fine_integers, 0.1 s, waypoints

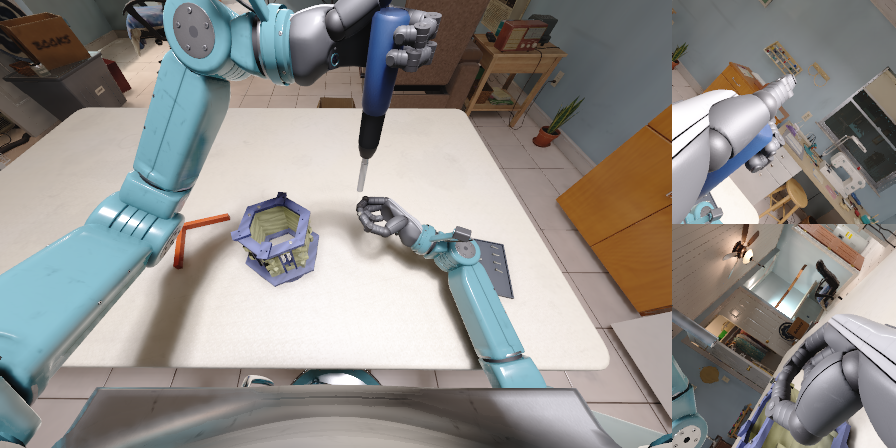R 437 -40 163, -24 95 20, 97 25 1, 0, tips 18 41 106, 19 53 107, 7 45 63. L 391 -83 452, -73 -68 0, -68 73 5, 0, tips 67 -94 80, 22 -47 81, 5 -45 80. Base. Head 0 55. Camera 167 0 526, 57 0 -82, 0 -100 0
43725,-4024,16281,-8896,-11624,-11034,0,1840,4076,10605,1902,5271,10744,677,4534,6306,39073,-8262,45164,6250,-14728,5524,0,6685,-9415,7989,2163,-4744,8138,486,-4465,7985,0,0,0,16,9615

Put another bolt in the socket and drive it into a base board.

43706,-4014,16291,-8895,-11626,-11035,0,1805,4280,10414,1953,4909,10522,675,4515,6386,39608,-8787,43374,7048,-14405,6464,0,6343,-9612,8009,2194,-4751,7609,491,-4471,7480,15,-33,0,54,9589
